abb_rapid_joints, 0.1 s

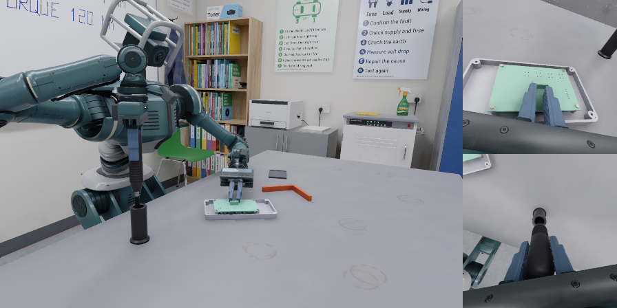R joints 115 78 -89 123 -71 108 13, 330 -330 222, -1 0 -100, 58 -81 -1, 31. L joints 40 40 -64 115 -124 31 -4, 434 -24 35, 36 -83 -43, -92 -39 0, 12. Torso joints 279. Base. Camera 856 -839 379, -46 86 -22, 88 48 2
T_ROB_R: MoveAbsJ [115.3,77.8,-89.4,122.9,-71.2,108.4,12.9], vmax, fine, tool0;
T_ROB_R: g_MoveTo 30.8;
T_ROB_L: MoveAbsJ [39.6,39.5,-64.5,114.8,-123.9,31.0,-4.4], vmax, fine, tool0;
T_ROB_L: g_MoveTo 12.0;
Set_torso [279.0];
Set_base [0.0,0.0,0.0];

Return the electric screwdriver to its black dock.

T_ROB_R: MoveAbsJ [112.1,79.0,-90.7,125.0,-74.1,105.2,12.9], vmax, fine, tool0;
T_ROB_R: g_MoveTo 0.4;
T_ROB_L: MoveAbsJ [39.6,39.5,-64.7,114.5,-123.8,31.3,-4.4], vmax, fine, tool0;
Set_base [0.0,-0.1,0.0];
